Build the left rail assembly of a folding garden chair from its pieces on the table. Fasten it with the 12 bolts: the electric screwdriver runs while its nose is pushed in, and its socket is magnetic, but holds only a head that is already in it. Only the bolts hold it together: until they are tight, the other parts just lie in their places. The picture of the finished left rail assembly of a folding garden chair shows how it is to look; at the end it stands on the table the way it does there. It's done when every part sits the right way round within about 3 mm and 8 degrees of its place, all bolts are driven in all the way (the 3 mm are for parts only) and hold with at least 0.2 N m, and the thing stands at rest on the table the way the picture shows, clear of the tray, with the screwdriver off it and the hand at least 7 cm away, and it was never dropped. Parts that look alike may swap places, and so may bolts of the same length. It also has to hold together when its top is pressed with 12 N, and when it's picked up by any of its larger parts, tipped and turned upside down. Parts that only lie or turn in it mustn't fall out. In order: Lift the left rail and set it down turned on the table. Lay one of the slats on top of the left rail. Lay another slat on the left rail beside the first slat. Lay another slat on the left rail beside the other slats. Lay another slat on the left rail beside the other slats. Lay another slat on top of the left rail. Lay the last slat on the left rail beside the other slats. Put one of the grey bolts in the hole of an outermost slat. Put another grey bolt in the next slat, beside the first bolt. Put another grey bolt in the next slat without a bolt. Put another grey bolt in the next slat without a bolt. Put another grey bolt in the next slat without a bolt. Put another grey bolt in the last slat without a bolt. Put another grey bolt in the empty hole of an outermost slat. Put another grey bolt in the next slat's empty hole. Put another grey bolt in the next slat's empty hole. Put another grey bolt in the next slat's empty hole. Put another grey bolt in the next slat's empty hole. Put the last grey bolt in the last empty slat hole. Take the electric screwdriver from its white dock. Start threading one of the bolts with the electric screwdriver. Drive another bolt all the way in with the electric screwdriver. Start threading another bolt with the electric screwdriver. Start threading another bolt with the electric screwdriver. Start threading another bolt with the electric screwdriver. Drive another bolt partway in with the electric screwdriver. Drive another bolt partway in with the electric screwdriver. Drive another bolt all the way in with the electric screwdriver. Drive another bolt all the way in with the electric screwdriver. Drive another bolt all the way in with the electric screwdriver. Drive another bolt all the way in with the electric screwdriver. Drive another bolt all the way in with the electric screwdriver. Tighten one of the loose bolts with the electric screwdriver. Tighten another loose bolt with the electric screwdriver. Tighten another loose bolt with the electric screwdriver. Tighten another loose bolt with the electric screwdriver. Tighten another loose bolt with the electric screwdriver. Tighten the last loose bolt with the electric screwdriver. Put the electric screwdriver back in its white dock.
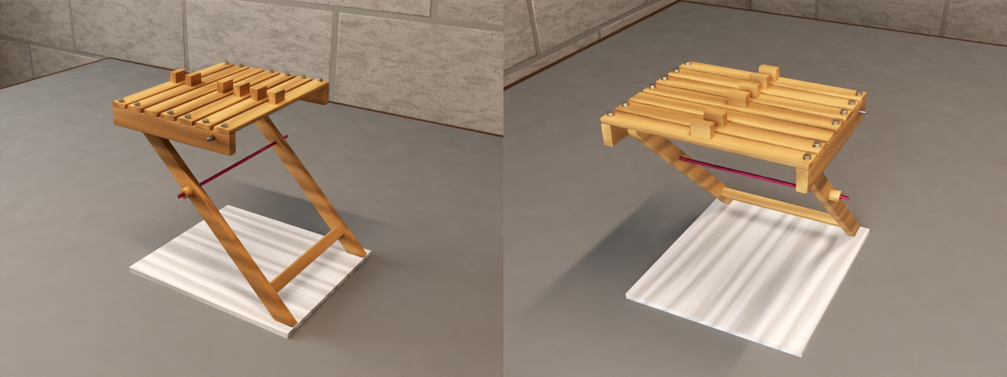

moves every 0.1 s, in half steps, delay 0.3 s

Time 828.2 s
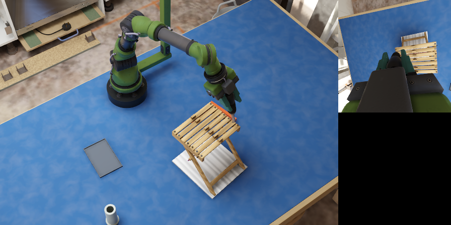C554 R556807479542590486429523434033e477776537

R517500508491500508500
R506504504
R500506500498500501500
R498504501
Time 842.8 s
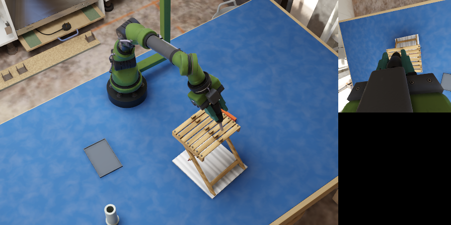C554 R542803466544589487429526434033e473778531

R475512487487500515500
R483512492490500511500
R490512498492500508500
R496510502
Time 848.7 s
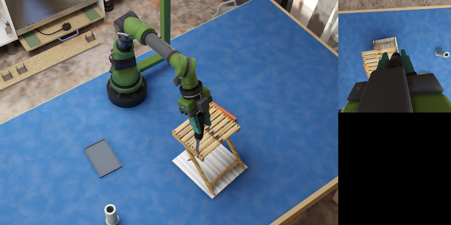C554 R530810458526592471427499432033e471776536

R500508500
hold
hold
R500510500
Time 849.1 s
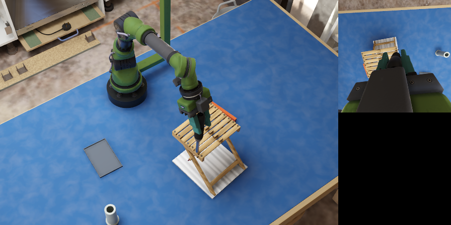C554 R530811458526592471427499432033e471775536

hold
hold
hold
hold
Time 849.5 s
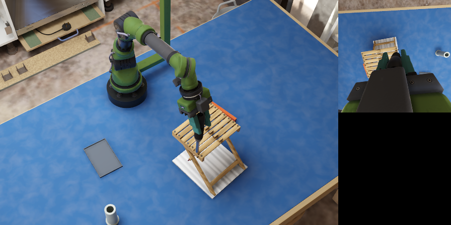C554 R530811458526592471427499432033e471775536

R500510500
hold
hold
hold
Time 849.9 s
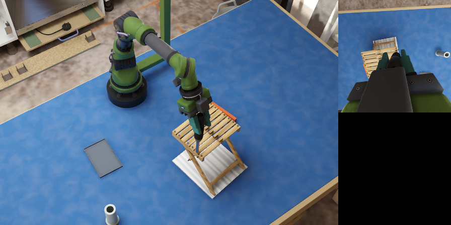C554 R530811458526592471427499432033e471775536

hold
hold
hold
hold
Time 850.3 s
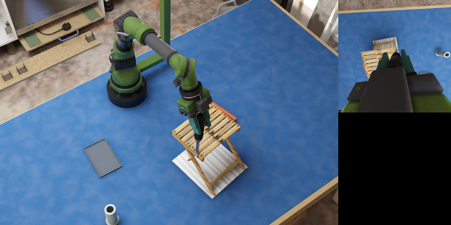C554 R530811458526592470427499432033e471775536

hold
hold
hold
hold
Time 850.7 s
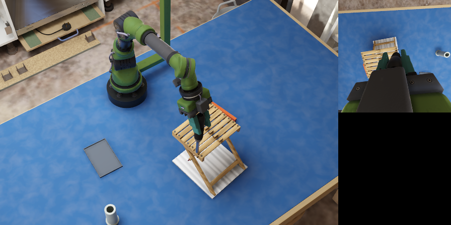C554 R530811458526592471427499432032e471775536

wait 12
R500504500
R499498498
R503496503497500503500
R515498513490500511500
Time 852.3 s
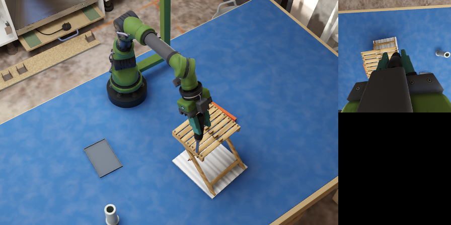C554 R530811458526592471427499432033e471775536

R526500524480500520500
R535504531476500526500
R539508533475500528500
R539512535475500528500
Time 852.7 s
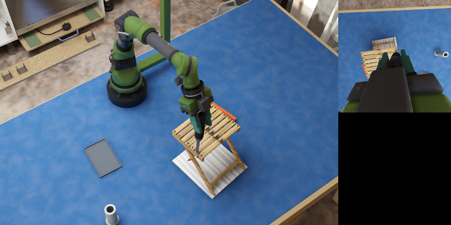C554 R531811459523592468427494432033e472775537

R537514534476500526500
R531516530479500522500
R523512523485500515500
R514504511493500509500
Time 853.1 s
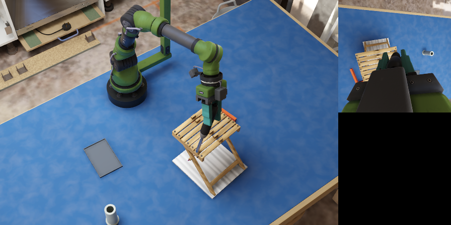C554 R539813466503587450431466436033e477774542

R506498504497500503500
R503492501
R497484499501500497500
R487474495508500492500
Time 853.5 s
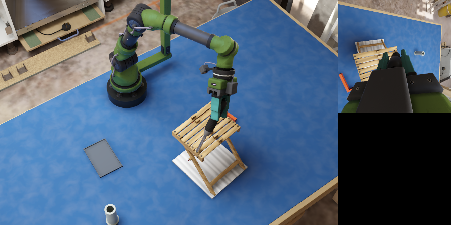C554 R544815471492580440436450441033e481775544

R477468488513500485500
R470470487518500481500
R466474487521500478500
R462478488522500475500
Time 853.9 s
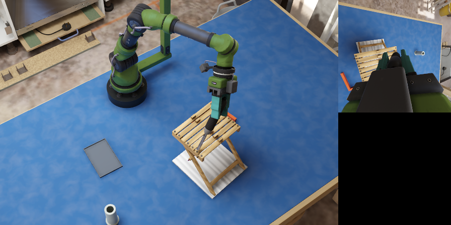C554 R543812471494581442435453440033e481775544

R461484486522500475500
R463488486520500476500
R468492486519500479500
R473498488516500482500
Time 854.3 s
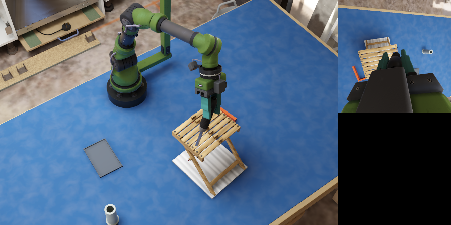C554 R536807468509589455429474435033e475774544

R481502491512500488500
R489504496
R497506499502500499500
R501506502
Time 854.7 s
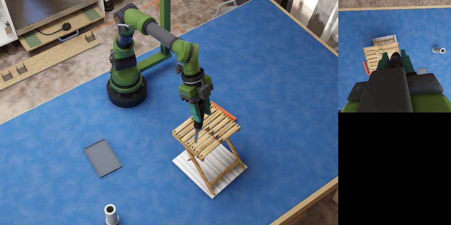C554 R529805465524592468426495432033e470773543

hold
hold
R500498500
hold
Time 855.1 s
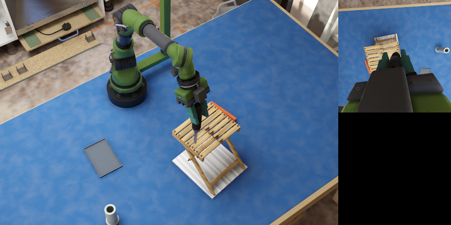C554 R528807464526592471426499432033e470773542

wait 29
R497502497
R493504494
R492504491
R492504491
R492502492
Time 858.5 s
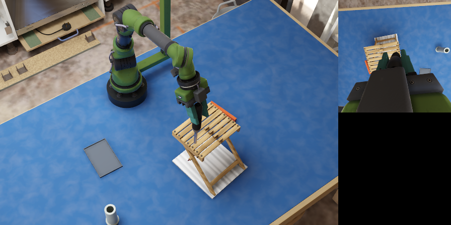C554 R528807464526592471426499432033e470773542

R493502494
R496502495
R499504498
hold
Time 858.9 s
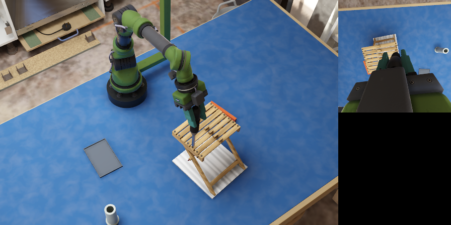C554 R526808462526592471426499432033e469773542

R501502502
R501502502
R500504500
R500504500
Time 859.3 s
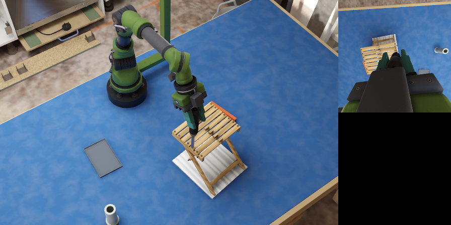C554 R526809461526592471426499432033e469773541

R500506500
R500508500
R500510500
R500510500
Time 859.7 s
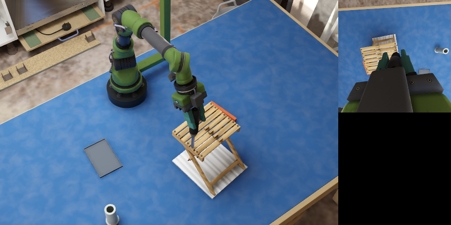C554 R526809462526592471426499432033e469773542

R499512498
hold
R500508500
R500510500
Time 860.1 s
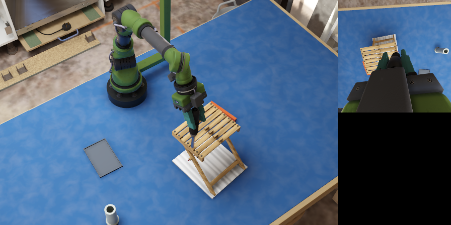C554 R526810462526592470426499432033e469773542

hold
hold
hold
R500510500
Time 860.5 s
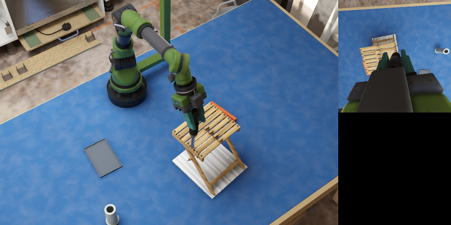C554 R526810462526592470426499432033e469773542

hold
hold
hold
R500510500
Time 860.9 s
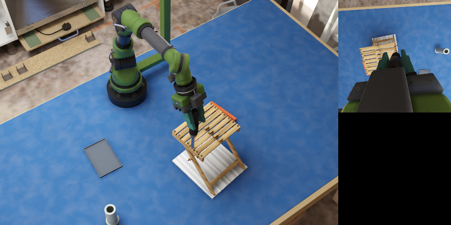C554 R526811462526592470426499432033e469773542

hold
R499510498
hold
hold
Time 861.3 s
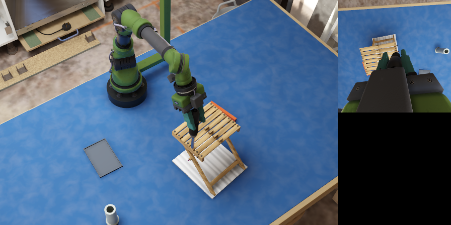C554 R526811462526592470426499432033e469773543

R500510500
hold
hold
hold
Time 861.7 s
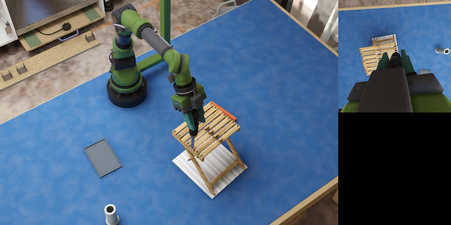C554 R526811462526592470426499432033e469773542

hold
hold
hold
hold
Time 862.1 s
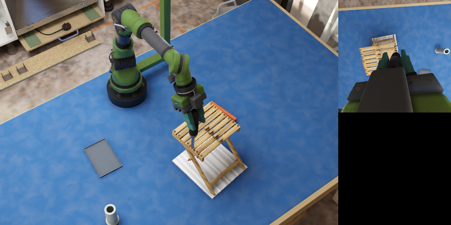C554 R526811462526592470426499432033e469773542

hold
hold
hold
hold
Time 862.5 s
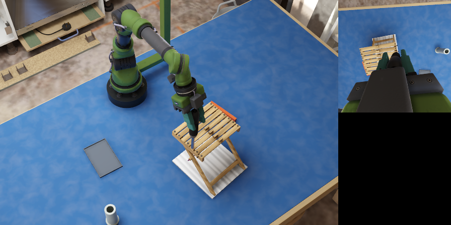C554 R526811462526592470426499432033e469773542

hold
hold
hold
hold
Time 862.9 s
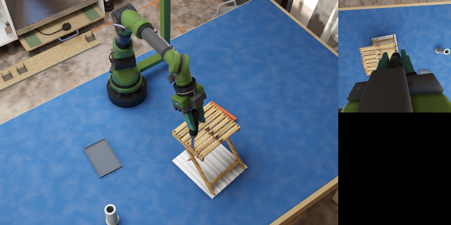C554 R526811462526592470427499432032e469773542

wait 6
R500504500
R500498500
R509496507494500507500
R521500517487500515500
R529502527481500521500
R535504531476500526500
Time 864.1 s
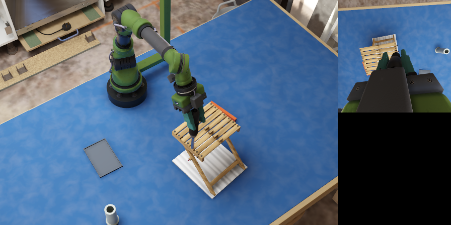C554 R526811462526592470426499432032e469773542

R537510534475500528500
R537514534475500528500
R534516533478500525500
R530518528481500521500
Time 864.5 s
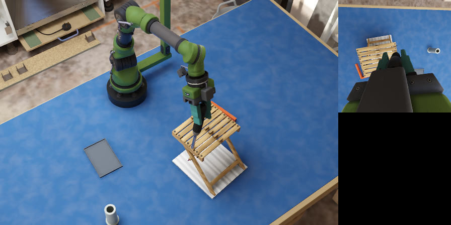C554 R531811467512590458428479434032e471772546

R521512519487500516500
R514506511495500509500
R504498505499500503500
R501490502
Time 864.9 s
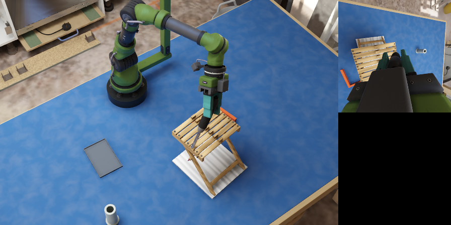C554 R539814473494581442435453441032e476773548

R494480496505500496500
R485472491509500490500
R476468489513500484500
R471470489517500479500
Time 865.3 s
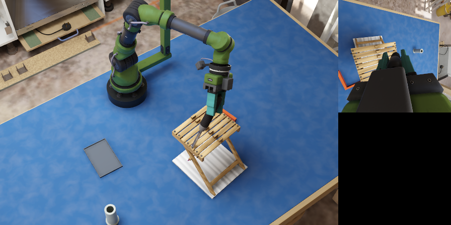C554 R540815475491579439437449442032e478773548

R466474487521500478500
R461480486522500475500
R461484486522500475500
R463490486522500475500
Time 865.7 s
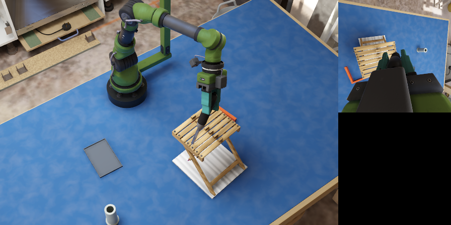C554 R536809473501585448432462438032e474772549

R468494486519500479500
R475496487514500483500
R483502492509500490500
R492506497505500496500
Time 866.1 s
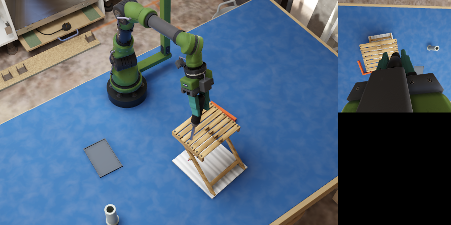C554 R528806470517591463427486433032e469771549

R498506501
R500504500
hold
hold
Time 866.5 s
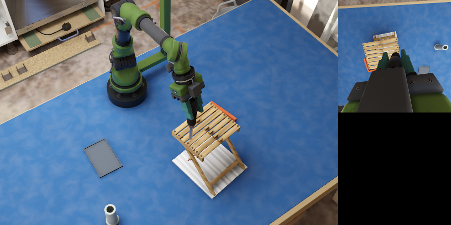C554 R524806468525592470426498432032e468771548

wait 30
R500500500
R497502497
R492504492
R492504491
R492504492
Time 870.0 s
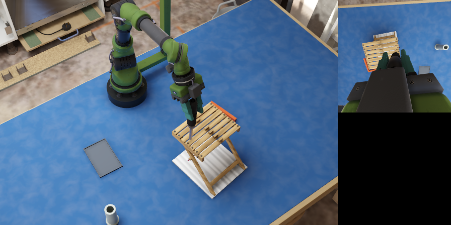C554 R524807468525592470426498432032e468771548

R492502492
R493502494
R497504497
R500504500
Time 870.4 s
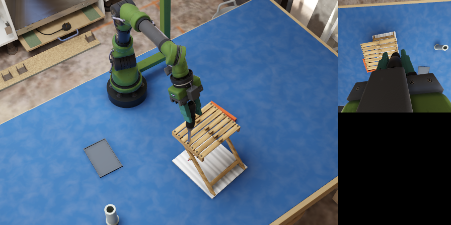C554 R523808466525592470426498432032e468771548

R501502502
R501502502
R500502500
R500504500
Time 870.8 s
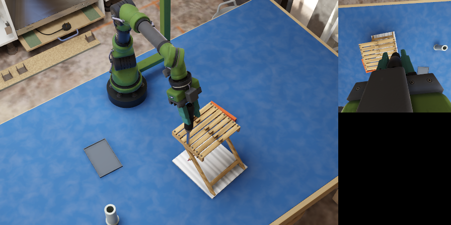C554 R522809465525592470426498432032e467771548

hold
R500508500
hold
R499510498
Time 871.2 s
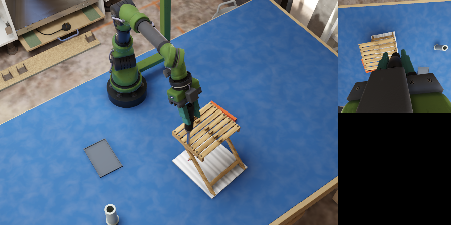C554 R522809466525592470426498432032e467771548

R499510498
R499512498
R500510500
hold
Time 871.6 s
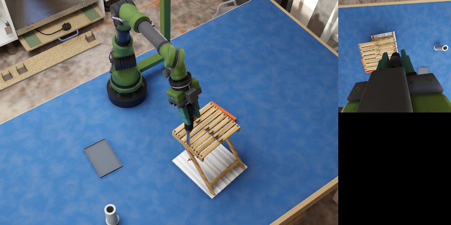C554 R522810466525592470426498432032e467771548

R500508500
hold
hold
R500508500
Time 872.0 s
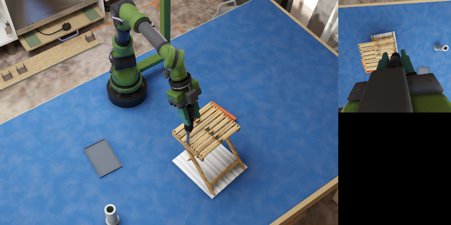C554 R522810466525592470426498432032e467771548

hold
R500510500
hold
hold
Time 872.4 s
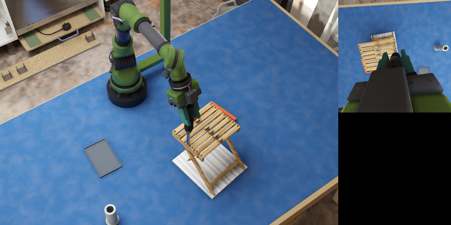C554 R522811466525592470426498432032e467771548

hold
R500510500
hold
hold
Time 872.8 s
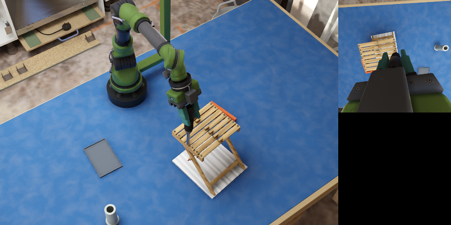C554 R522811466525592470426498432032e467771548

hold
hold
R500510500
hold
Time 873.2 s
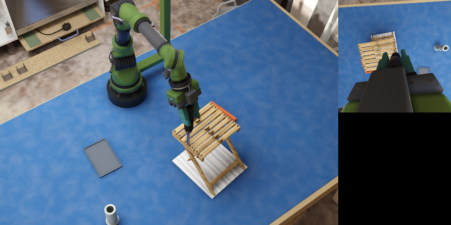C554 R522811466525592470426498432032e467771548

hold
hold
hold
hold
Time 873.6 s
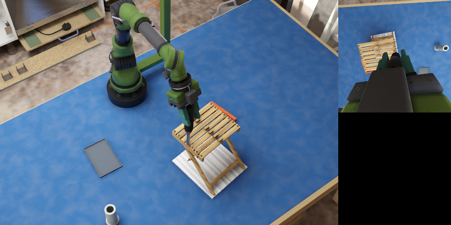C554 R522811466525592470426498432032e467771548

R499508498
hold
hold
hold
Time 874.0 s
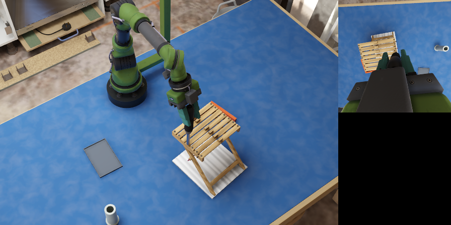C554 R522811466526592470427498432032e467771548

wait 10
R500506500
R500500500
R503496503497500503500
R514498511492500512500
R525500522485500520500
R532502529478500525500
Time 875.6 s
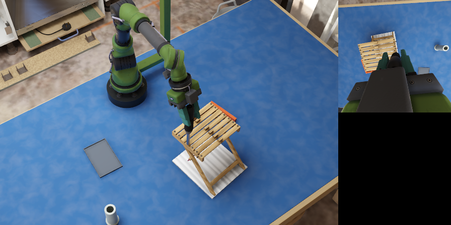C554 R522811466525592470426498432032e467771548

R537506534477500527500
R538510536475500528500
R537514534477500527500
R533516531480500524500
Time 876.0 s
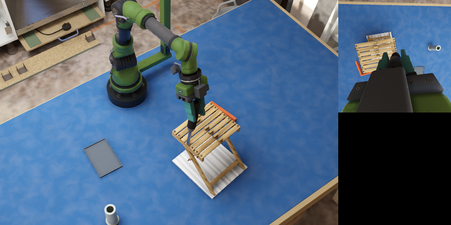C554 R527811470514590460428481434032e469771551

R528514525484498518500
R518508516490498511500
R508500508495500504500
R503492501
